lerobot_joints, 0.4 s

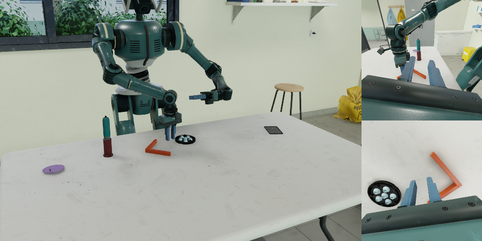R joints 66 7 -96 62 -107 72 44, 494 -12 833, 0 0 -100, 26 -97 0, 24. L joints 10 47 -27 90 -40 72 -115, 390 164 991, 0 -100 1, -97 0 -26, 30. Torso joints 491. Base. Camera 1934 -643 1491, -85 40 -34, 43 90 1
{"right_j1.pos": 66.2, "right_j2.pos": 6.8, "right_j3.pos": -95.8, "right_j4.pos": 61.9, "right_j5.pos": -107.5, "right_j6.pos": 71.9, "right_j7.pos": 44.0, "right_grip.pos": 22, "left_j1.pos": 10.1, "left_j2.pos": 46.9, "left_j3.pos": -26.8, "left_j4.pos": 89.7, "left_j5.pos": -39.6, "left_j6.pos": 72.1, "left_j7.pos": -115.2, "left_grip.pos": 27, "t1.pos": 491.5, "forward.pos": 0.0, "left.pos": 0.0, "turn_left.pos": 0.0}

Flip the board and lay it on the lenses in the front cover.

{"right_j1.pos": 66.2, "right_j2.pos": 6.7, "right_j3.pos": -95.8, "right_j4.pos": 61.9, "right_j5.pos": -107.5, "right_j6.pos": 71.9, "right_j7.pos": 44.0, "right_grip.pos": 22, "left_j1.pos": 10.1, "left_j2.pos": 46.9, "left_j3.pos": -26.8, "left_j4.pos": 89.7, "left_j5.pos": -39.5, "left_j6.pos": 72.2, "left_j7.pos": -115.2, "left_grip.pos": 27, "t1.pos": 491.5, "forward.pos": 0.9, "left.pos": -65.9, "turn_left.pos": -0.1}
